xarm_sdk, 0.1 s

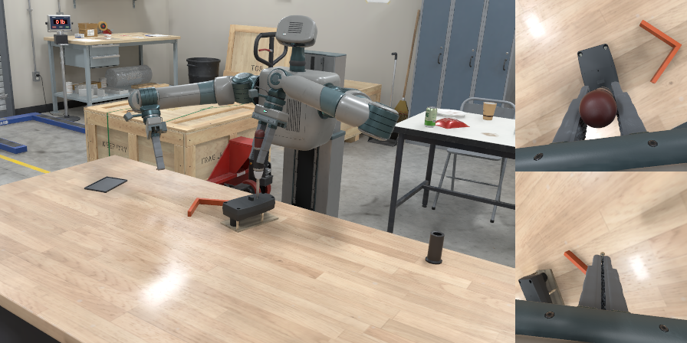R 592 -217 128, 21 44 -87, -56 -67 -48, 2. L 520 149 218, 31 -11 -95, -34 -94 0, 33. Camera 1917 1129 730, -78 -54 -31, -58 81 3
right.set_servo_cartesian([592.0, -216.6, 128.2, -151.0, 6.1, -36.7])
right.set_gripper_position(12)
left.set_servo_cartesian([519.7, 148.7, 218.0, -179.9, -19.0, -19.8])
left.set_gripper_position(219)

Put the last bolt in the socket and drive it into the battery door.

right.set_servo_cartesian([579.1, -155.6, 138.4, -143.5, -5.1, -18.1])
right.set_gripper_position(0)
left.set_servo_cartesian([519.4, 149.8, 214.3, -179.9, -18.7, -19.8])
left.set_gripper_position(102)
